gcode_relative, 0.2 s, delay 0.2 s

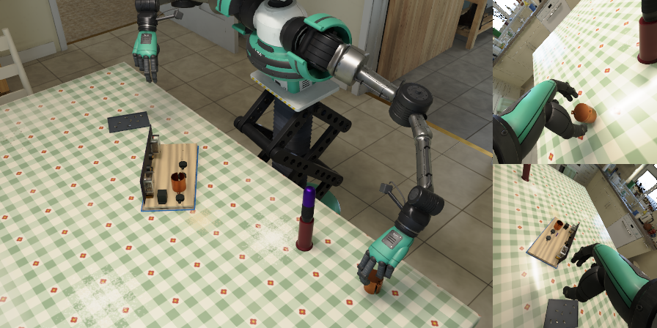R 421 -191 238, 0 0 -100, 58 82 0, 53, tips 15 13 125, 24 81 125, 6 81 126, -10 40 66, -21 39 59. L 281 730 67, 0 1 -100, -100 -1 0, 60, tips 15 -10 124, 24 -84 125, 6 -85 125, -10 -40 66, -21 -39 60. Base. Camera 989 1219 1069, -43 -64 -63, -83 56 -1

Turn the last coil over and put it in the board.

T1 G91 G1 X0.0 Y0.0 Z0.0 A0.0 B0.0 C0.0 S53.3
T2 G91 G1 X-0.7 Y0.2 Z-12.2 A-0.4 B0.3 C-2.0 S60.1
